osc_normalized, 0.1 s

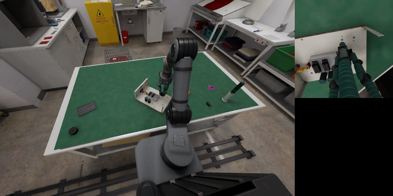R 527 -105 81, -1 1 -100, -21 -98 -1, 34. Base. Camera 12 152 747, 58 -13 -80, -22 -98 0

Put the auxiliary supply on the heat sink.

[0.021, -0.057, -0.041, 0.012, 0.005, -0.020, 0.56, 0.000, 0.000, 0.000]
